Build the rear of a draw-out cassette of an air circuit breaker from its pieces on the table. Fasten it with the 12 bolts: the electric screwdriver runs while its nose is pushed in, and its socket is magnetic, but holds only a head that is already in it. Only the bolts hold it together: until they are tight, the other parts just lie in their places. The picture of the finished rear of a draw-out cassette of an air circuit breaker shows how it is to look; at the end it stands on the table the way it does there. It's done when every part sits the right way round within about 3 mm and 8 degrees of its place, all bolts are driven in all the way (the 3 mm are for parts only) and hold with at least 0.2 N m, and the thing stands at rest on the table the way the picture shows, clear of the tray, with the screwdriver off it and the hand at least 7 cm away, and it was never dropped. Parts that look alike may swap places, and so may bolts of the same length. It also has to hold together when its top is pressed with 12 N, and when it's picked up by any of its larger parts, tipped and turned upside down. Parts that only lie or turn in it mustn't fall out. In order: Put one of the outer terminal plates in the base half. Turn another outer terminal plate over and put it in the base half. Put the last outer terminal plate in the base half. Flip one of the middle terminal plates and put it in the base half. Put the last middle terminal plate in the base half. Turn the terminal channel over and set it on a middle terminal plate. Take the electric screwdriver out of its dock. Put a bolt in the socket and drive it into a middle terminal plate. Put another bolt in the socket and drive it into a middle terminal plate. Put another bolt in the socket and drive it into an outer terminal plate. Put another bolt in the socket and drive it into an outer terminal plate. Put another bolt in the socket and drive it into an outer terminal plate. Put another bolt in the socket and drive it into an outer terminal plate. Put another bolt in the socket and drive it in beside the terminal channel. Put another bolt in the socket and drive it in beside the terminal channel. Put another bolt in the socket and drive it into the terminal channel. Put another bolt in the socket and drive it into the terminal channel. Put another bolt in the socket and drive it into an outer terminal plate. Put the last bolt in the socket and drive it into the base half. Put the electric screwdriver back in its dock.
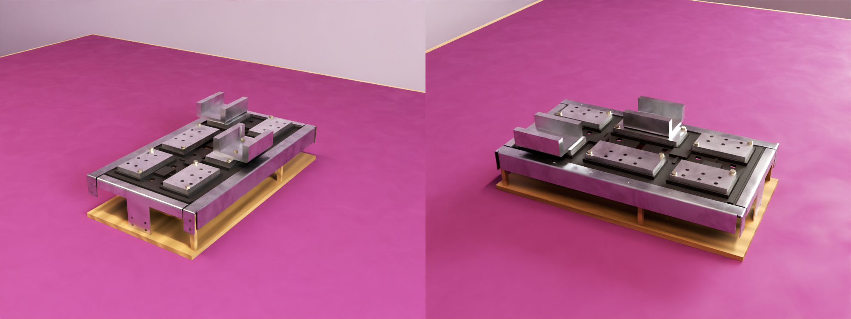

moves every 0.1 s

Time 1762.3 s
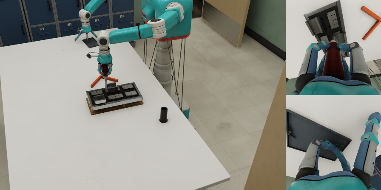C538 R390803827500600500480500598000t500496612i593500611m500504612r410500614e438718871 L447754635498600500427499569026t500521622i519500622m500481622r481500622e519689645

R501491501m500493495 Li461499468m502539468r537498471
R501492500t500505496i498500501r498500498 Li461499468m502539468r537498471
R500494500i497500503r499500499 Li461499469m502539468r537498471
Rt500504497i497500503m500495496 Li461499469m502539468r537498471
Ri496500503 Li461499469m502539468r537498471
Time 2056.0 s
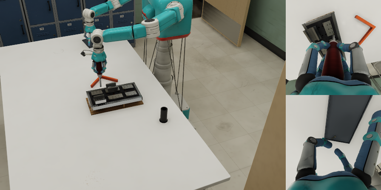C538 R402793805500600501600500501013t500487611i596500608m500513611r403500608e446740863 L438754641497600500428498569026t500520622i519500622m500481622r481500622e511691648

R502499497500483500500 Li461503468r537503472
R501498498499491500500 Li461503468r537503472
R501498500 Li461503468r537503472
R501498501500499500500 Li461503468r537503472
Li461503468r537503472
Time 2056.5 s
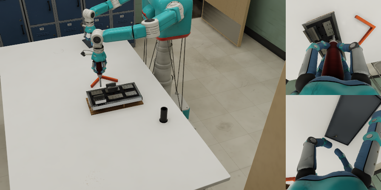C538 R402793804500600500598500518013t500487611i596500608m500513611r403500608e445740863 L438754641497600500428498569026t500520622i519500622m500481622r481500622e511691648

Li461503468r537503472
R501499500 Li461503468r537503472
Li461503468r537503472
Li461503468r537503472
Li461503468r537503472
Li461503468r537503472
Li461503468r537503472
Li461503468r537503472
Li461503468r537503472
Li461503468r537503472
Li461503468r537503472
Li461503468r537503472
Li461503468r537503472
Li461503468r537503472
Li461503468r537503472
Li461503468r537503472
Li461503468r537503472
Li461503468r537503472
Li461502467r537503471
Li461502467r537503471
Li461502468r537503472
Li461502468r537503472
Li461502468r537503472
Li461502467r537503471
Li461502467r537503471
Li461502468r537503472
Li461502468r537503472
Li461502467r537503471
Li461502467r537503471
Li461502467r537503471
Li461502468r537503472
Li461502468r537503472
Li461502467r537502471
Li461502467r537502471
Li461502467r537502471
Li461502467r537502471
Li461502467r537502471
Li461502467r537502471
Li461502467r537502471
Li461502467r537502471
Li461502467r537502471
Li461502467r537502471
Li461502467r537502471
Li461502467r537502471
Li461502467r537502471
Li461502467r537502471
R501501500500501500500 Li461502467r537502471
R501504501 Li461502467r537502471
R501508501500502499500 Li461502467r537502471
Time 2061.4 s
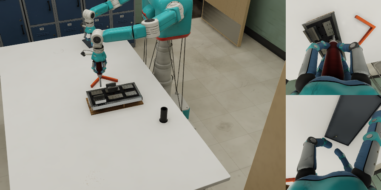C538 R402794804500600501598500518013t500487611i596500608m500513611r403500608e446740862 L438754641497600500428498569026t500520622i519500622m500481622r481500622e511691648

R501511501500503498500 Li461502467r537502471
R501514501500503497500 Li461502467r537502471
R501516501501503498500 Li461502467r537502471
R501515501501502498500 Li461502467r537502471
R501512502500501499500 Li461502467r537502471
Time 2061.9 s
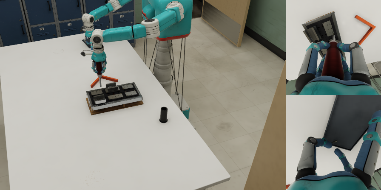C538 R402802805505600501599495512013t500487611i596500608m500513611r403500608e446742859 L438754641497600500428498569026t500520622i519500622m500481622r481500622e511691648

R501509501 Li461502467r537502471
R501506501500501500500 Li461502467r537502471
R501503500 Li461502467r537502471
R501501500 Li461502467r537502471
R501500500 Li461502467r537502471
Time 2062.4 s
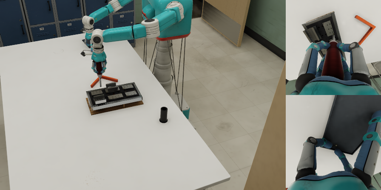C538 R402806805505600501599495511013t500487611i596500608m500513611r403500608e447743858 L438754641497600500428498569026t500520622i519500622m500481622r481500622e511691648

Li461502467r537502471
Li461502467r537502471
Li461502467r537502471
Li461502467r537502471
Li461502467r537502471
Li461502467r537502471
Rm500501501 Li461502467r537502471
R501501500 Li461502467r537502471
Li461502467r537502471
R501502501m500501502 Li461502467r537502471
Li461502467r537502471
Li461502467r537502471
Rm500502503 Li461502467r537502471
Li461502467r537502471
Rm500502504 Li461502467r537502471
Li461502467r537502471
Li461502467r537502471
Rm500503504 Li461502467r537502471
Li461502467r537502471
Rm500503505 Li461502467r537502471
Li461502467r537502471
Rm500504505 Lt500472482i461502467r537502471
Li461502467r537502471
Li461502467r537502471
Li461502467r537502471
Rm500505505 Li461502467r537502471
Li461502467r537502471
Li461502467r537502471
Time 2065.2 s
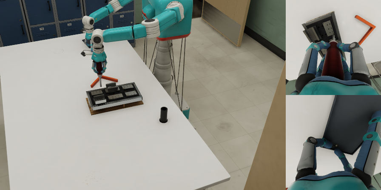C538 R402806805505600501599495511013t500487611i596500608m500513611r403500608e447744858 L438754641497600500428498569026t500520622i519500622m500481622r481500622e511692648

Li461502467r537502471
Rm500505505 Li461502467r537502471
Li461502467r537502471
Rm500506505 Li461502467r537502471
Li461502468r537502471
Li461502468r537502471
Li461502467r537502471
Li461502467r537502471
Rm500506505 Li461502468r537502471
Li461502468r537502471
Li461502468r537502471
Li461502467r537502471
Li461502467r537502471
Li461502468r537502471
Li461502468r537502471
Li461502468r537502471
Li461502467r537502471
Li461502467r537502471
R501502501m500507505 Li461502468r537502471
R501500501 Li461502468r537502471
R501499501 Li461502467r537502471
R501499503 Li461502467r537502471
Li461502467r537502471
Rm500504503 Li461502468r537502471
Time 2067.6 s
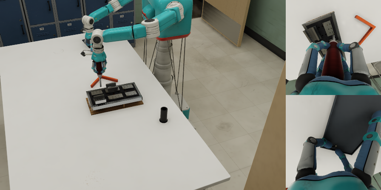C538 R402806805505600501599495511016t500487611i596500608m500516613r403500608e447743859 L438754641497600500428498569026t500520622i519500622m500481622r481500622e511691648

Rm500503502 Li461502468r537502471
Li461502467r537502471
Rm500502501 Li461502467r537502471
Li461502467r537502471
Rm500501500 Li461502468r537502471
Li461502468r537502471
Rm500501500 Li461502467r537502471
R501501501m500500501 Li461502467r537502471
R501502501m500499500 Li461502467r537502471
Li461502467r537502471
R501500500 Li461502467r537502471
Rm500499499 Li461502467r537502471
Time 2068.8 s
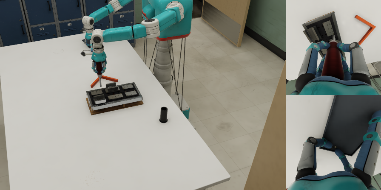C538 R402807806505600501599495511013t500487611i596500608m500514612r403500608e447743859 L438754641497600500428498569026t500520622i519500622m500481622r481500622e511691648

Li461502467r537502471
R501500500 Li461502467r537502471
Li461502467r537502471
Re496495501 Li461502467r537502471
Rt500499501 Li461502467r537502471
Rt500501501m500498500 Li461502467r537502471
R501500500t500504501m500495500 Li461502467r537502471
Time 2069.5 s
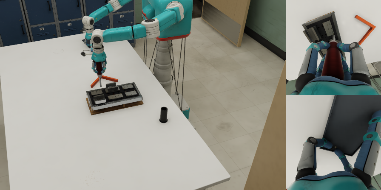C538 R402807806505600501599495511013t500487611i596500608m500513611r403500608e446742859 L438754641497600500428498569026t500520622i519500622m500481622r481500622e511692648

R501501500m500495500 Li461502467r537502471
Rt500505500m500495500 Li461502467r537502471
R501498501t500505500m500495500 Li461502467r537502471
R501498501t500504501m500495500 Li461502467r537502471
R501500500t500502500m500498499 Li461502467r537502471
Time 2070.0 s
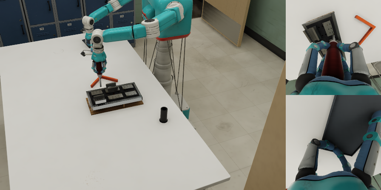C538 R402807806505600501599495511000t500495611i596500608m500507612r403500608e446742859 L438754641497600500428498569026t500520622i519500622m500481622r481500622e511692648

R501501500t500503497i498500502m500494495r502500502 Li461502467r537502471
Rt500504497i497500503m500493495r504500503 Li461502467r537502471
R501501500r504500504 Li461502467r537502471
R501504501m500494497r504500503 Li461502467r537502471
Li461502467r537502471
